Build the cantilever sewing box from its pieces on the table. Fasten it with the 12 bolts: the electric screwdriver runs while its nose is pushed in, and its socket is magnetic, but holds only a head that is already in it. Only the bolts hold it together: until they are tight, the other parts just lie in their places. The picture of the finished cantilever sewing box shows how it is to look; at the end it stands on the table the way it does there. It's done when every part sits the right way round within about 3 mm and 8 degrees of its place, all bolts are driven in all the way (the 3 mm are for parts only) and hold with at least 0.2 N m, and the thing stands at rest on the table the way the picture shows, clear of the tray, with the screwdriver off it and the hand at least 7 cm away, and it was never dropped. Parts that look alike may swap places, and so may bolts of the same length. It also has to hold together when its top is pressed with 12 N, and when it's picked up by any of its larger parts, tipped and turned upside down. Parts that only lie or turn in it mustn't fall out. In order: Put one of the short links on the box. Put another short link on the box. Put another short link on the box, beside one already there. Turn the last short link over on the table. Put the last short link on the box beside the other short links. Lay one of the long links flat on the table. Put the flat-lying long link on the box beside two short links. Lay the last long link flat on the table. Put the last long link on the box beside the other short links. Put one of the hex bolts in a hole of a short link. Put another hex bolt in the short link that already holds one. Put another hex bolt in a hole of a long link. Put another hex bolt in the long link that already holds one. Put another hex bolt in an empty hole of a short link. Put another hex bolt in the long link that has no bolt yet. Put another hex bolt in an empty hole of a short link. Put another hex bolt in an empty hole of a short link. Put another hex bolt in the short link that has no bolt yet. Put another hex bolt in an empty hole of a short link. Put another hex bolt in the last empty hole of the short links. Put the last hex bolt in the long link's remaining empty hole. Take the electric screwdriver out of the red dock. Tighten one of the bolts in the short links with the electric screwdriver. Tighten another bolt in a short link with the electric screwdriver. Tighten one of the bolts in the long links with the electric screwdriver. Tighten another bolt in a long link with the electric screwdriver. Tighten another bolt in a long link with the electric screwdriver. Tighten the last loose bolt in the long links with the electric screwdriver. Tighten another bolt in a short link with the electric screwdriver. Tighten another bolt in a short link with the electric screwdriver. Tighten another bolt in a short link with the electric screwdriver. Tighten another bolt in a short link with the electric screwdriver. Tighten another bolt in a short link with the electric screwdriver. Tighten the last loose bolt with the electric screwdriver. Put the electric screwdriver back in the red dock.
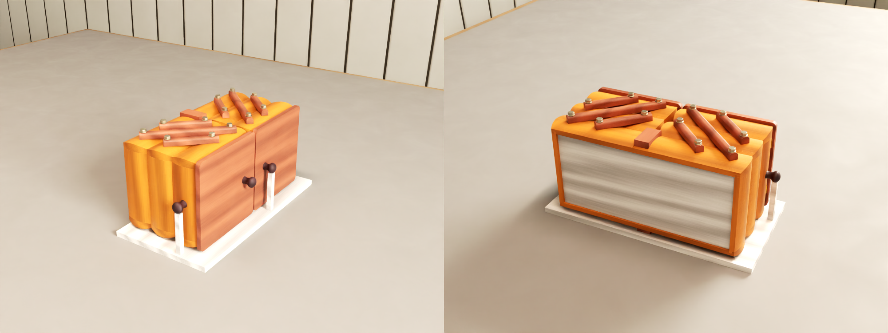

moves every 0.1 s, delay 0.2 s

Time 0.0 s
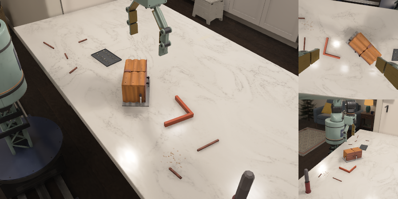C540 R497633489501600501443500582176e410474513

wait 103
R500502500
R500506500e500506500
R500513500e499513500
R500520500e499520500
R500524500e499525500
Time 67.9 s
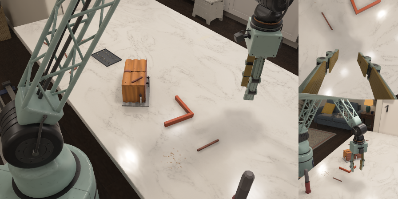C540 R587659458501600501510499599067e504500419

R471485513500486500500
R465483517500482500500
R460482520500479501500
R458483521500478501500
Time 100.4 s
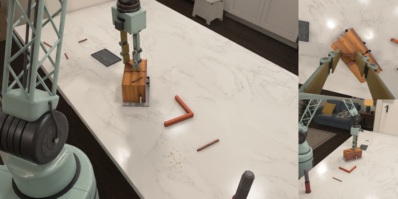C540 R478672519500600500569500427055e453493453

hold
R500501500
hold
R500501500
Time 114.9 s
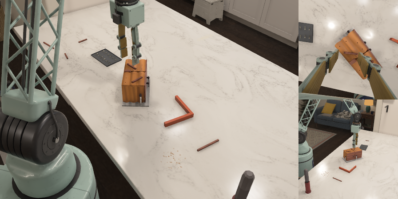C540 R476665521500600500566500425067e450491450

R471493529500510500500
R468495532500511501500
R465499534501512501500
R465502535501512501500
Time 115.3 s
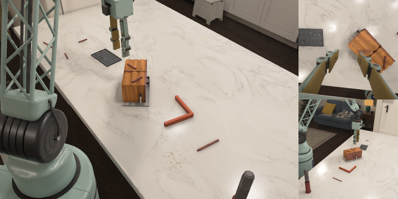C540 R463661534501600499554499416067e443492455

R465507535501512501500
R466509534501511501500
R466512533502511502500
R466515533502511502500
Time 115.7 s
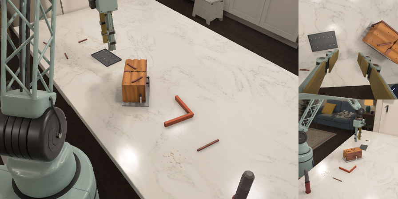C540 R450663547501600499539499408067e438496462

R467519533502511501500
R467523532501511501500
R469525531502511501500
R470527531502510501500
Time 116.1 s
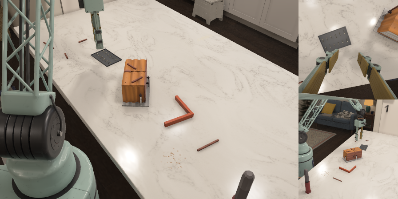C540 R433671562501600498522498402067e429506478

R472527528502509501500
R476528525502508502500
R480525519502507502500
R486520515502505501500
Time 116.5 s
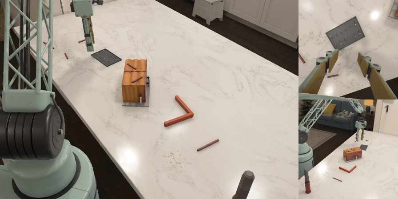C540 R423681573500600498509498400067e424513488

R490514510502503501500
R494509507502502501500
R498505503
hold
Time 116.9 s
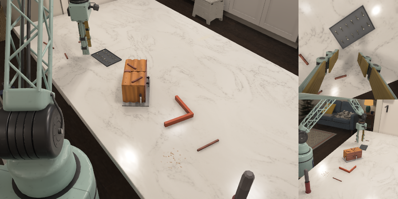C540 R416689579499600499502499400067e420521496

R500500500
hold
hold
hold
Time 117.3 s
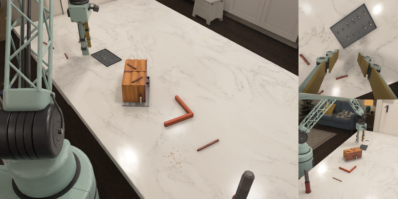C540 R416689579499600500502500400067e420521496

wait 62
R498500500
R495501501500498500500
R490502501500495500500
R484502501500493500500
R478503501500491500500
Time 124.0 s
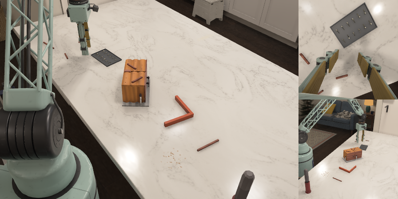C540 R415689580499600500503500400067e420521496

R473504502500489500500
R469505503500487500500
R466505503500486500500
R467505502500486500500
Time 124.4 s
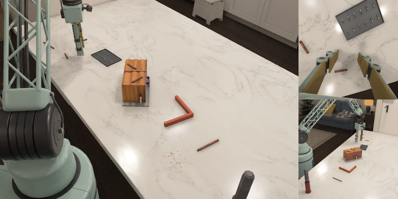C540 R406690580499600500516500401067e415523497

R471505502501487501500
R477504502501490501500
R482503502500492501500
R487502501500495501500
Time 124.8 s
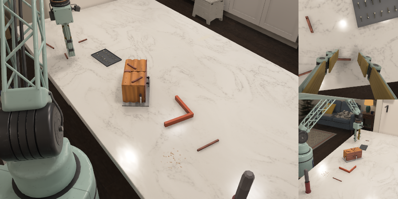C540 R392693581500600500537500407067e405526499

R493500501500497501500
R496500500
hold
hold
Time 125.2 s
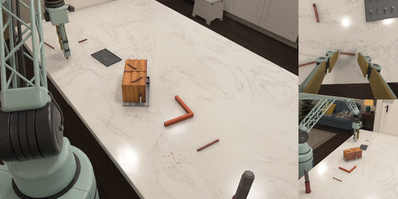C540 R387693581500600500543500410067e403526499

hold
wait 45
R500501500500500500503
R500502500500500500503
R500504500500500500495
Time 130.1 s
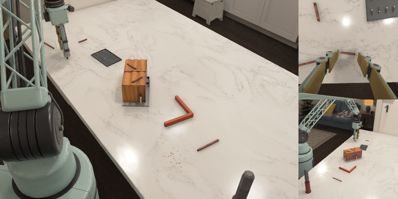C540 R387693581499600500544500410067e403526499

R501507500500499500500
R501509500
R500509500
R500507500
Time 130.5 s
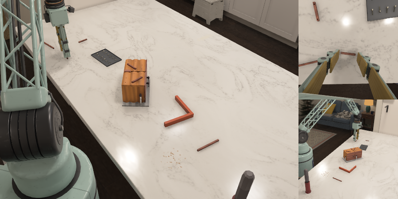C540 R387696582499600500544500410063e403528501

R500506500
R500504500501500500503
R500502500501500500503
R500501500500500500503
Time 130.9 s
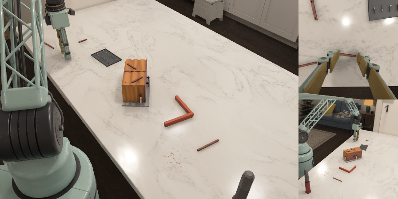C540 R387698581499600500544500410063e402529502

R500501500500500500495
hold
R500500500500500500486
hold
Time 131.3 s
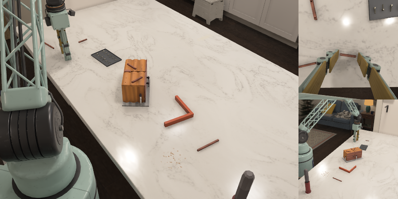C540 R387699582499600500544500410066e402529502

R500501500500500500495
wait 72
R500500500
R500498500
R501495499
R503490498
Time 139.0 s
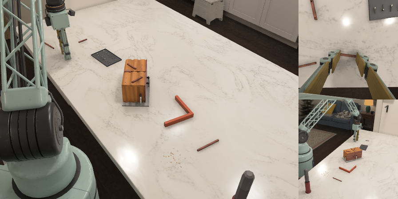C540 R387699582499600500545500410055e402529502

R507485496500499500500
R513480493
R520476489499499500500
R526473485499498500500
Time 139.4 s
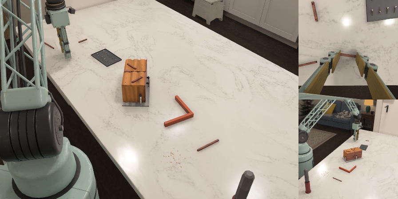C540 R389694580499600500545501411055e405524498

R531473482499497500500
R535473481499497500500
R539475480498497499500
R539477478498497499500
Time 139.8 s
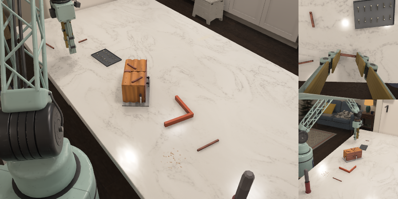C540 R399684575499600501548502412055e411517491

R540479477498497499500
R541480476499496499500
R542483476499496499500
R542484476498497498500
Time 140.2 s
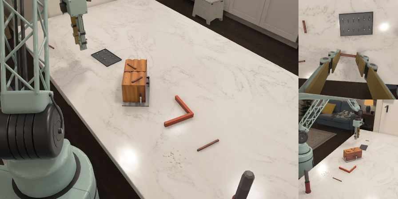C540 R417673564498600501552502415055e423505478

R543486476498497498500
R543487477498496498500
R544489476498496499500
R544491476499496499500
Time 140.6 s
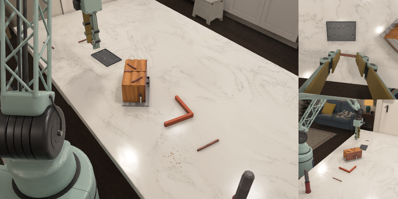C540 R435666554499600501557502418055e432499468

R545495475499496499500
R546496475499497498500
R546499475498497498500
R545502475498496498500
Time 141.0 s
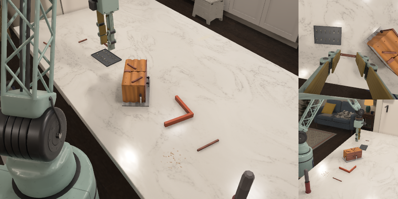C540 R454663544498600501562502421055e441495460

R543505475499496498500
R541507477499497498500
R536509481499497498500
R530512485
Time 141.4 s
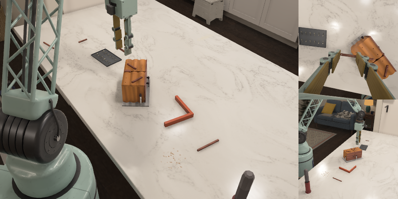C540 R473664533498600501566502425055e451494456

R522511489499498498500
R515510493
R508508495
R504505498
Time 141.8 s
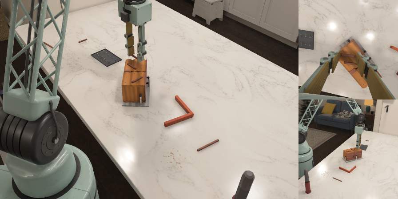C540 R485668527499600500568501427055e456495456

R501503500
hold
hold
hold
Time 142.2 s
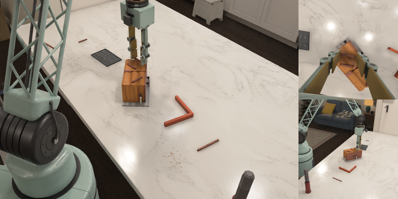C540 R486670527500600500568500427055e457496457

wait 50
R500501500
R501503500
R501504500500499500500
R500503500
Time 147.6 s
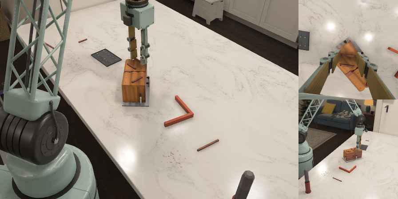C540 R486670527500600500568500427055e457496457

R499502499
R499502499
R500502500
hold
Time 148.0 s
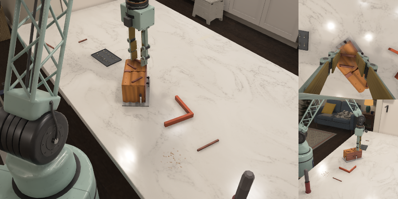C540 R486672527500600500569500428055e457497458

R500501500
R500501500
hold
hold
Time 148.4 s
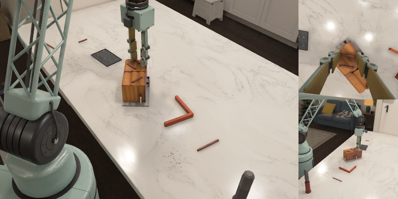C540 R486672527500600500569500428055e458497458

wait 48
R500500500500500500515
R500500500500500500504
hold
hold
hold
